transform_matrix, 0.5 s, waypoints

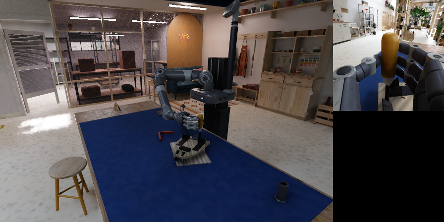R 365 299 202, -33 94 3, 94 33 0, 28, tips 0 -25 174, 30 26 178, 0 26 178, -30 26 178. Base. Camera 1134 1188 690, -47 -82 -33, -86 50 -2
matrix: 0.009 0.943 -0.332 0.365 -0.025 0.332 0.943 0.299 1.000 -0.001 0.027 0.202; gripper: 0.028; thumb: 0.000 -0.025 0.174; index: 0.030 0.026 0.178; middle: 0.000 0.026 0.178; ring: -0.030 0.026 0.178
base: 0.000 0.000 0.000

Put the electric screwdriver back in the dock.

matrix: 0.008 0.927 -0.374 0.367 -0.018 0.374 0.927 0.299 1.000 -0.001 0.019 0.202; gripper: 0.013; thumb: 0.000 -0.003 0.165; index: 0.030 0.013 0.173; middle: 0.000 0.014 0.174; ring: -0.030 0.013 0.174
